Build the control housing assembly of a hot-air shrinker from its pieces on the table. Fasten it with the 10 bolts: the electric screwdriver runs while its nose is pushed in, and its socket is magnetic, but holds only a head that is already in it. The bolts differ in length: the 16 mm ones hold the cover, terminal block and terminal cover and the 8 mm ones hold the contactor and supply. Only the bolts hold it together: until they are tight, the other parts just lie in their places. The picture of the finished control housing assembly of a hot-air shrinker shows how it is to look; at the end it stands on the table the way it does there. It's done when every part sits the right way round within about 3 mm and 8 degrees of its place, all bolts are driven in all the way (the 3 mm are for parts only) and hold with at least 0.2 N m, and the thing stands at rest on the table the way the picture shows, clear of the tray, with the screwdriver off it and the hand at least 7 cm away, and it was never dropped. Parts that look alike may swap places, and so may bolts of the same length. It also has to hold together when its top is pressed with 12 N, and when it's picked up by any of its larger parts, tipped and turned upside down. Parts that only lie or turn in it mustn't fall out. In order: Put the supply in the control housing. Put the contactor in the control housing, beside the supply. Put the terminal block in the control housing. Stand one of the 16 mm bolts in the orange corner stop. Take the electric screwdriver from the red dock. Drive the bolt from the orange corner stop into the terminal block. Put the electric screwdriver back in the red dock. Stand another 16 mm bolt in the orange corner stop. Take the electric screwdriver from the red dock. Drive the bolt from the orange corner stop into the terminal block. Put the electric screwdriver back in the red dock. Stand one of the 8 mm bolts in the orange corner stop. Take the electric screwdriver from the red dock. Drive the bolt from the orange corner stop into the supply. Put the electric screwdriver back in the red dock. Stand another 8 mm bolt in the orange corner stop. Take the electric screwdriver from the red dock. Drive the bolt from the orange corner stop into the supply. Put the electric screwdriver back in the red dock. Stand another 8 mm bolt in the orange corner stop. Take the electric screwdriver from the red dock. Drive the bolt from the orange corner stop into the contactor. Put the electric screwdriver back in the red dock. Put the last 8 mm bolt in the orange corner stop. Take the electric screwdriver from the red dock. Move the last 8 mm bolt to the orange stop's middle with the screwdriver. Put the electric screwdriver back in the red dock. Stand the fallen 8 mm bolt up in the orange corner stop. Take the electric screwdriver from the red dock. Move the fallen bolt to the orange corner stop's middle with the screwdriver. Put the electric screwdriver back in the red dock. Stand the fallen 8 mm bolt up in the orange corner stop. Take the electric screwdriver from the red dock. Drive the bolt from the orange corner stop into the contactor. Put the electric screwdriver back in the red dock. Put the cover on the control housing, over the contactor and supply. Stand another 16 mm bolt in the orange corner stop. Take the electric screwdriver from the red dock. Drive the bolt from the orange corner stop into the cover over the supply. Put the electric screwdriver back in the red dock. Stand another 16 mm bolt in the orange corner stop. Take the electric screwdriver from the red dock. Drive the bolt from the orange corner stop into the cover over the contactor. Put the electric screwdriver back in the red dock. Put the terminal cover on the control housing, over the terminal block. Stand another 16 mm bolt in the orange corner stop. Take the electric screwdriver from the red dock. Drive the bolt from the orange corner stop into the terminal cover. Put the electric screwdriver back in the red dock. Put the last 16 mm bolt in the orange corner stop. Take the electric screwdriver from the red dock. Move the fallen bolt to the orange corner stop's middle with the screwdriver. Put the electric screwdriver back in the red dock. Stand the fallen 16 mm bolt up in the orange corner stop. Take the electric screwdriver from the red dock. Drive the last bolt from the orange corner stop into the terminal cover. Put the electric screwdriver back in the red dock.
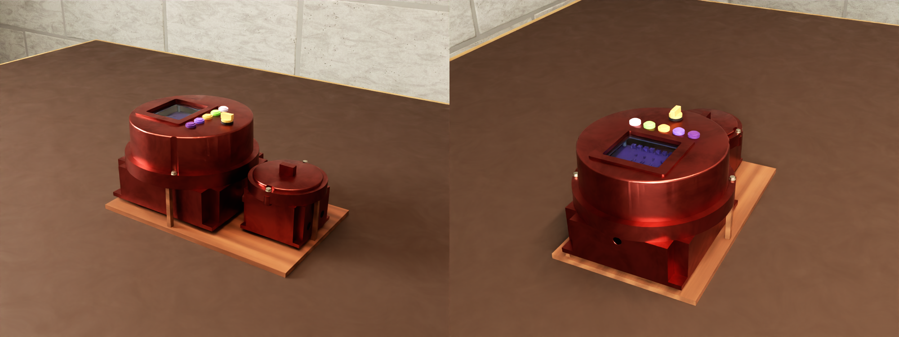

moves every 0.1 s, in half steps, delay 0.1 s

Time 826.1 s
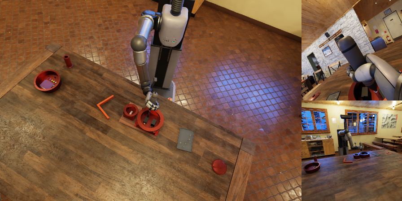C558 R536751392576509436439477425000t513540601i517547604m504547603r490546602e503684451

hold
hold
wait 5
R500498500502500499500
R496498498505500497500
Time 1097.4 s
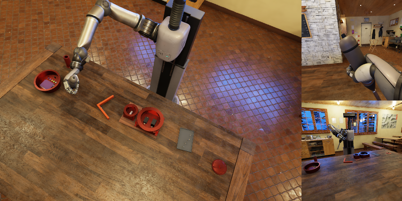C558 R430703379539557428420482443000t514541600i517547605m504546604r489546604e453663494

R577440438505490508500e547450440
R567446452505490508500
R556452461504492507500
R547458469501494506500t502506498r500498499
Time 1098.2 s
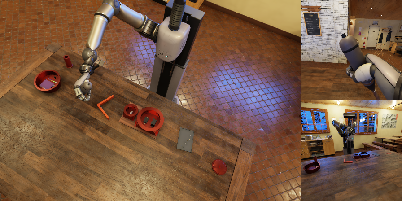C558 R448689364541563434427478435000t514540601i517547605m504546604r489545603e466650478

R504496502501500502500t502506498i500493498r501497499
Ri500493497
R504496502
Rt502507497i500491496r500502501
Rt502508497i500492497
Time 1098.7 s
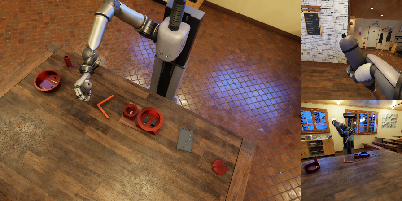C558 R448689363540563434427478435000t514540601i517547604m504546604r490543602e466649478

R504500502r499502501
R503512501499502498500
R504536500498506497500r500499500
R503562498497512492500
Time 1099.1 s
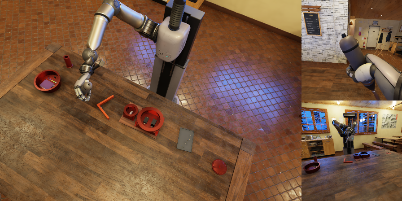C558 R448690363540563433427478435000t514540601i518547604m504546604r489545603e466650478

R503588501496516490500
R506604506494520487500r500501500
R510616513491524485500
R511622521487530482500e446602508
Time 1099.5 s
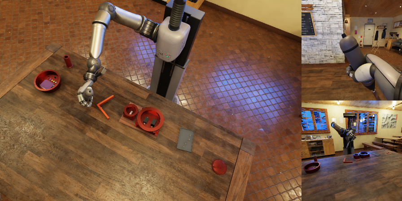C558 R448704363538559428420481443000t514540601i518547604m504546604r489545603e459659478

R510626536483536480500r500499500
R511618552479542478500
R507600569476548477500t503508497
R498572581475552478500e478580530
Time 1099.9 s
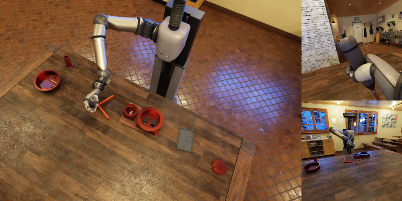C558 R449727368528547416408487463000t514540601i518547604m504546604r489546603e450678480

R489548592474554481500r500501500e482572539
R482526596476552484500e486566549
R480510593479548489500e488554550
R481498583483540492500r500499500
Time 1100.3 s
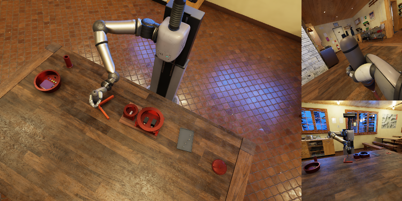C558 R447737383503530405400496495000t514540601i518547604m504546604r489546603e447692486

R485490566488532496500e495526538
R490490544492520498500
R495494522497510499500
Rr500501500
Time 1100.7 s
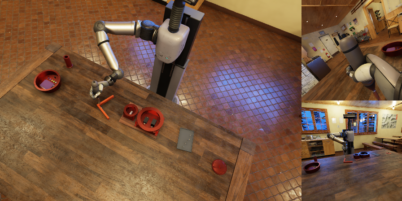C558 R444737396484521404401501517000t514540601i518547604m504546604r489546604e446698493

R503498501
hold
Rr500499500
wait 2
Rt503508496
R503498501
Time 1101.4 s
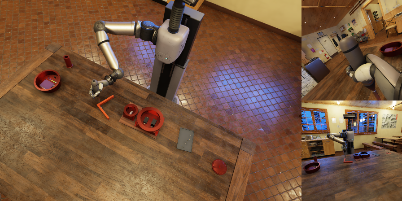C558 R443736396483521404402501518000t514541601i518547604m504546604r489546604e446698494

R503506501
R503518501
R503532501
R503540501i499491496
R503540501
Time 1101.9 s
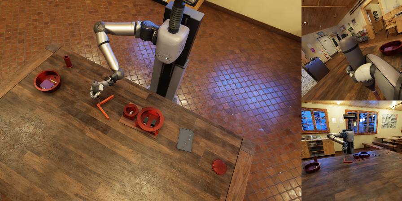C558 R443740396483520404402501518000t514541600i518547605m504546604r489546604e446699493

R503532501
R503518501i500491497
hold
hold
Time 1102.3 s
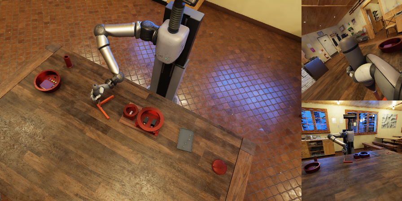C558 R443746396483520404402501518000t514541600i517547604m504546604r489546604e446701490

hold
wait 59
R504502507
R506510513
R506518517
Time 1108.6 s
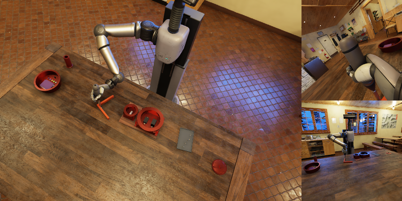C558 R443747397483521404402501518000t514541600i518547605m504546604r489546604e446701490

R505522516
R505518511
hold
hold
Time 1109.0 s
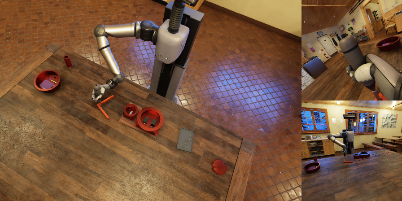C558 R444751399483521404402501518000t514541600i518547605m504546604r489546604e446703490

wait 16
R502498499
R501500497
R502500496
hold
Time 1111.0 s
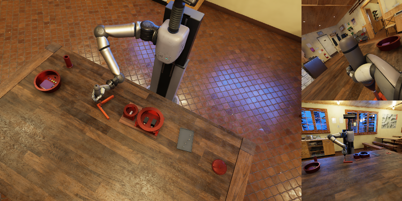C558 R444751399483521404402501518000t514541600i518547605m504546604r489546604e446703490

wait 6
R502498499
R502500499
R502502499
hold
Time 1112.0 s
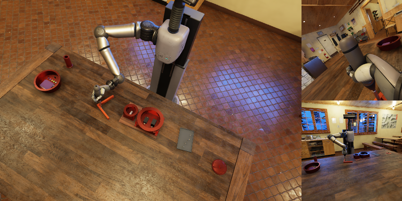C558 R444752398483521404402501518000t514541600i518547605m504546604r489546604e446703489

R503502501
R503502501
R503502501
R501502502
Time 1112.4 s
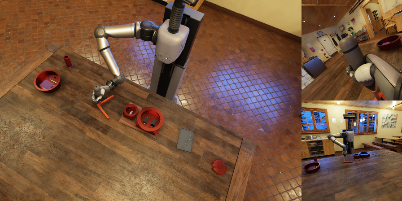C558 R444752398483521404402501518000t514541600i518547605m504546604r489546604e446704489

R501502502
R503502501
R503502501
R504502502
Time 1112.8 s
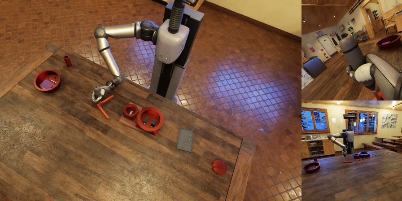C558 R443753398483521404402501518000t514541600i518547605m504546604r489546604e446704489

hold
hold
hold
hold
hold
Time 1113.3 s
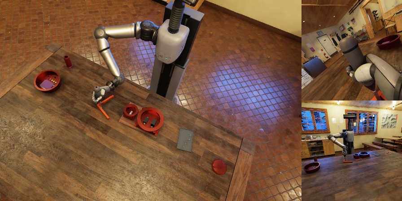C558 R444754399483521404402501518000t514541600i518547605m504546604r489546604e446704488

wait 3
R504496500
R505496497
R507496496
R508496495
R510496494
R507498493
